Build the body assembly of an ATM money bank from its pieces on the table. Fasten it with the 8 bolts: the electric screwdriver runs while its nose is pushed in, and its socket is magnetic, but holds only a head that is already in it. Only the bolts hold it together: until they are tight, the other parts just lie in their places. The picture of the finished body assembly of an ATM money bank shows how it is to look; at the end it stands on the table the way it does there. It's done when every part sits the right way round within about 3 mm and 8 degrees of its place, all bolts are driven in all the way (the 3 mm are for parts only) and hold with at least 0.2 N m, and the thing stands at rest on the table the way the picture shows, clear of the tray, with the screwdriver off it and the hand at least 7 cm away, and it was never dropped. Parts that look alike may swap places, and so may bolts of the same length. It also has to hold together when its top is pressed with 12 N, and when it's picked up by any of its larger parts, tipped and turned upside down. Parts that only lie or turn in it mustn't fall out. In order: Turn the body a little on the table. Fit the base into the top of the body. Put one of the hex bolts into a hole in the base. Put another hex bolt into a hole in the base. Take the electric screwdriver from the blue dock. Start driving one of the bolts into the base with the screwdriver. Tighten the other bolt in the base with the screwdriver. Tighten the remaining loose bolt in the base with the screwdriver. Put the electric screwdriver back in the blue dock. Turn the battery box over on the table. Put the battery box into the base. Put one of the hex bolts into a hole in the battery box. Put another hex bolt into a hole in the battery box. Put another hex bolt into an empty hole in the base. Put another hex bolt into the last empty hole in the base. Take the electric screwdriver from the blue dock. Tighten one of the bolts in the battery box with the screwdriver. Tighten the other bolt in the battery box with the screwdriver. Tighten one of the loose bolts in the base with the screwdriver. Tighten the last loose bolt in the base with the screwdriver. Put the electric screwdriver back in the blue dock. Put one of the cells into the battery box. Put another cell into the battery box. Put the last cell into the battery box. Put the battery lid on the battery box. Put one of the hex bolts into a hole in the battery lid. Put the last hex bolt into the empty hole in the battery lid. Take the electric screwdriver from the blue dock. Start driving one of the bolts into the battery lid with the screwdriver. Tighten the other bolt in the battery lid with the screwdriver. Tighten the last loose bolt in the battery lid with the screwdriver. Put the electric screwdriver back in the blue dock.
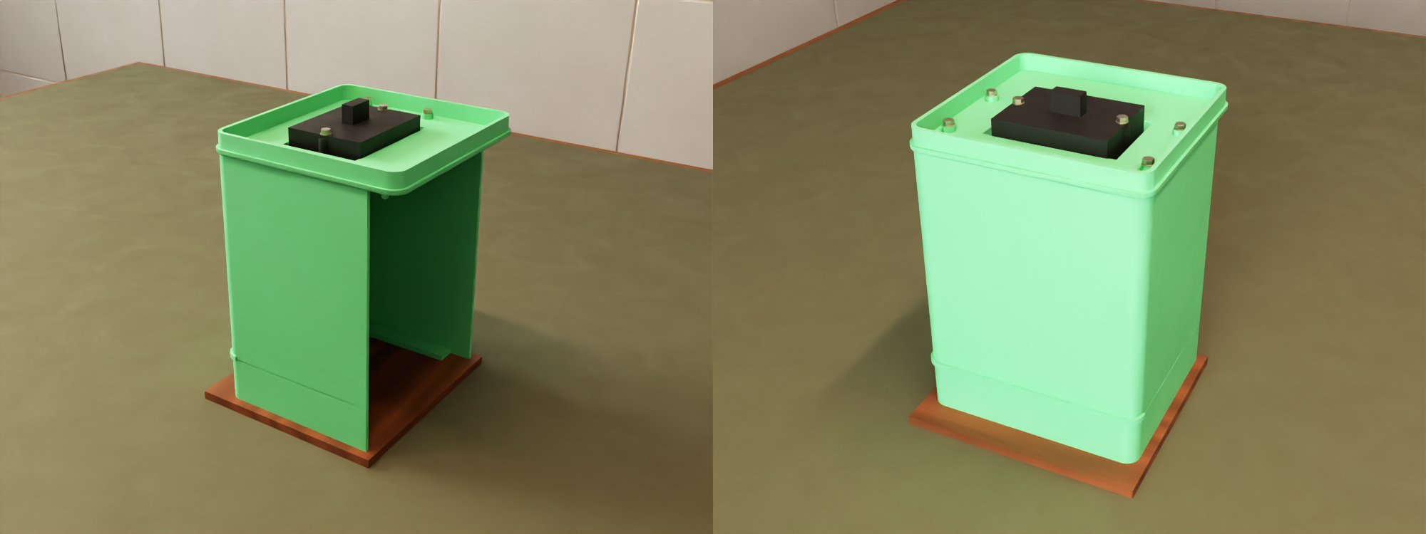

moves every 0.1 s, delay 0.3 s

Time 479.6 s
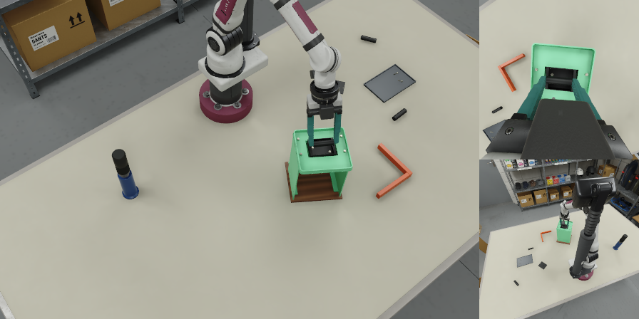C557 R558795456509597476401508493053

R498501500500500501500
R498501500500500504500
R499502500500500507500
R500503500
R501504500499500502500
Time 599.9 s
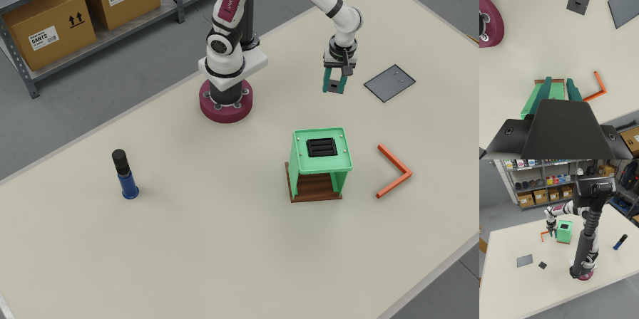C557 R570797504498600496600501491031

R512537543502505499500
R511538542501505499500
R511538541501505498500
R511536541502506498500
R511536540502506499500
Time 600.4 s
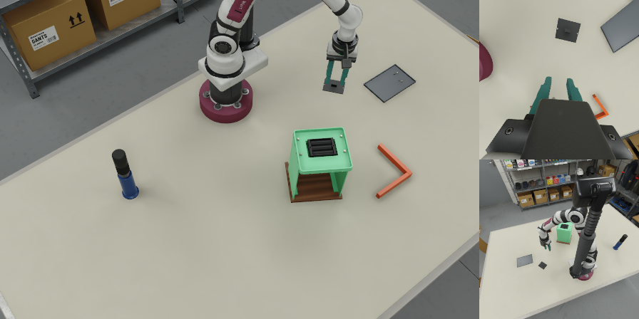C557 R576814524498600497599501484031

R510536536502505499500
R508534529502504499500
R504527517
R502518507
hold
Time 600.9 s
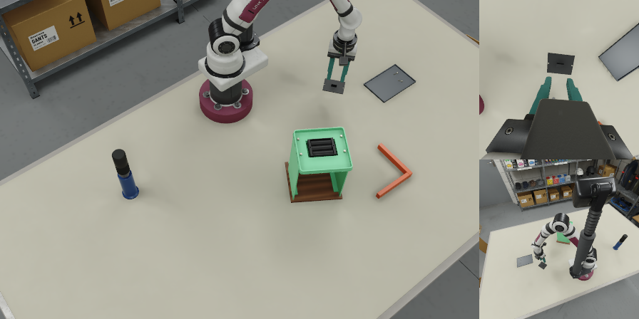C557 R582835545499600498597501474031

R500502500
hold
hold
hold
hold
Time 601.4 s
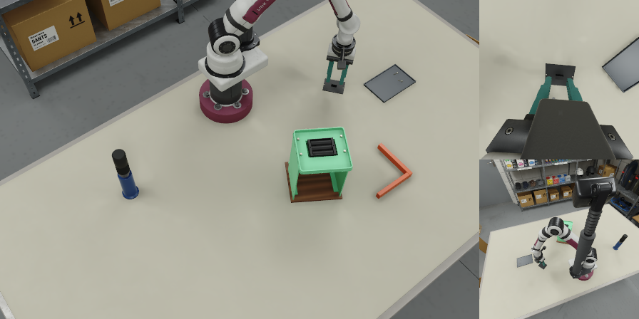C557 R582840547499600499596500474031

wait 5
R500503501
R501507501
R501511501
R501512500500500499500
R500509500
hold
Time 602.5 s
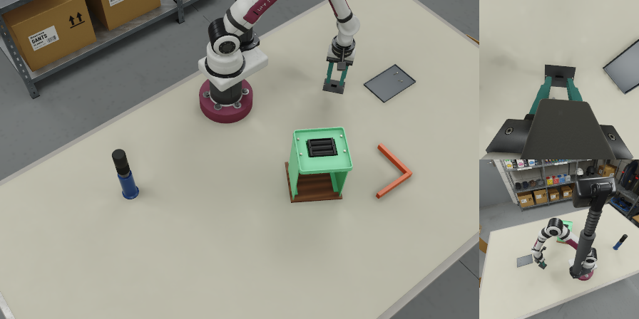C557 R582842547499600499596500474031

hold
hold
R500500500500500500469
hold
hold
hold
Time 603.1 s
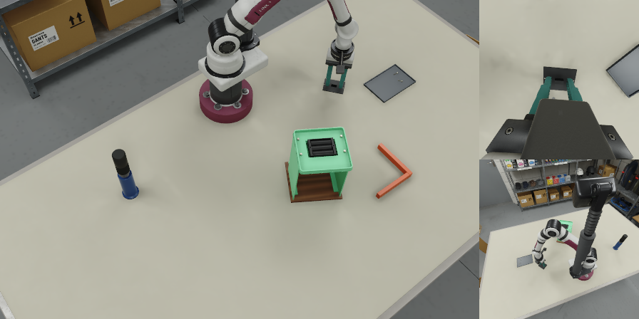C557 R582845547500600499596499474031

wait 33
R500496500
R500490501
R499481496500505500500
R497472487500513501500
R494468477500521501500
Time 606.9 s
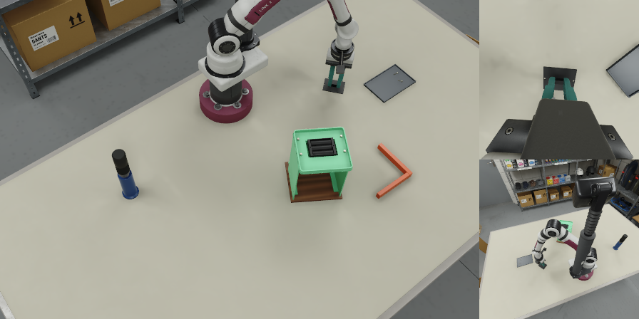C557 R582843547500600499596499474016

R491468470499527501500
R490469466499531501500
R490470464498533501500
R491471463498533502500
R490470463499532502500
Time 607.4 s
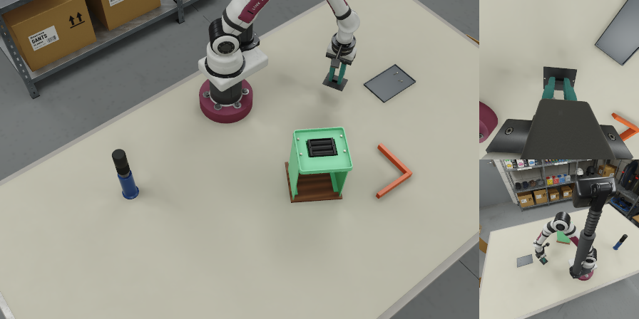C557 R580828537500600500583499444016

R490470464499532501500
R490470464498532501500
R490470464498533501500
R490471464499533501500
R490472465499533501500
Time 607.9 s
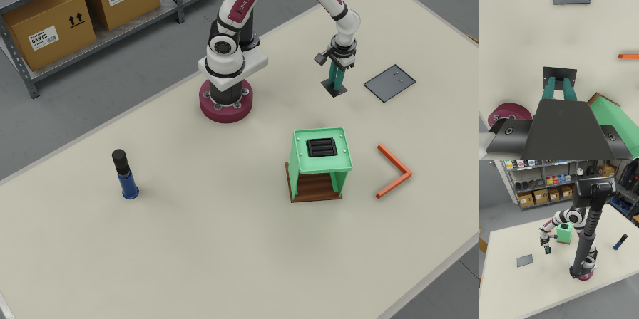C557 R574813518499600500538500407016

R491473465499533501500
R492474465499532501500
R492477465499532501500
R491480465499533501500
R492483464499533501500
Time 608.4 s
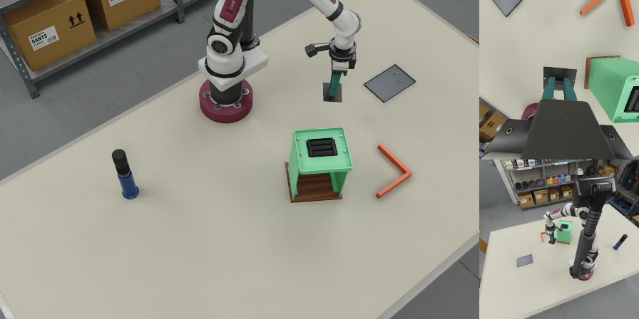C557 R569797500499600500480500402016

R492486463499533500500
R491489461498532500500
R490494460499532500500
R491499459499533501500
R491502459499532501500
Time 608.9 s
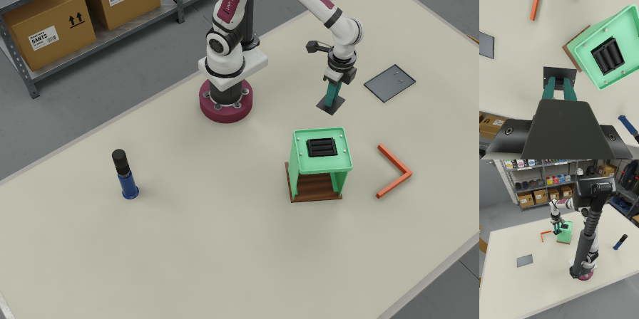C557 R564788482499600501429500430016

R492504460498532500500
R493509466498528500500
R495516475499520500500
R497520485499511500500
R499519493
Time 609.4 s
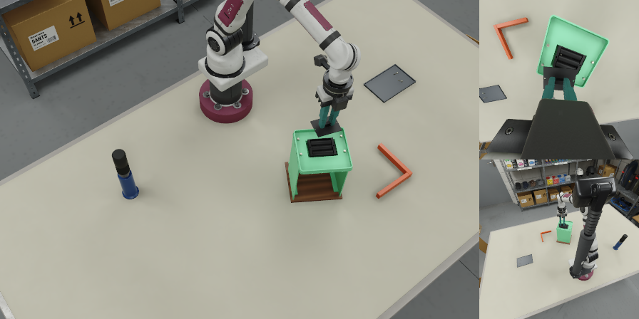C557 R559788461499600501402499480016

R499514498
hold
hold
hold
hold
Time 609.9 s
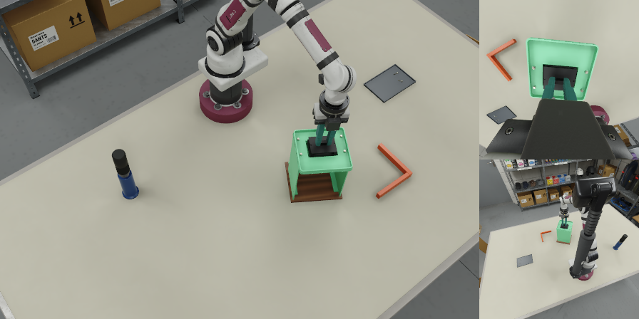C557 R558796456499600500400499494016

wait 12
R500501500
R500502500
R500502499
hold
hold
hold
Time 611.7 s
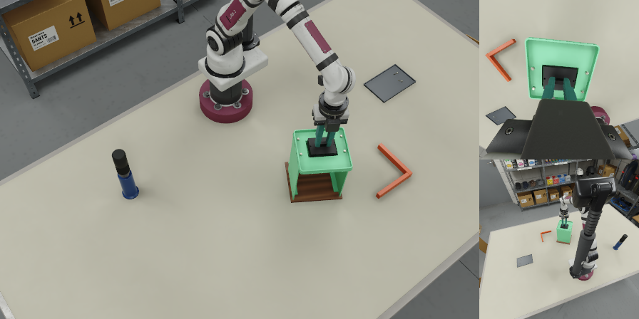C557 R558797456499600500400499494016

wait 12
R499500500
hold
hold
hold
hold
hold
hold
R500501500
hold
R500501500
hold
hold
hold
hold
hold
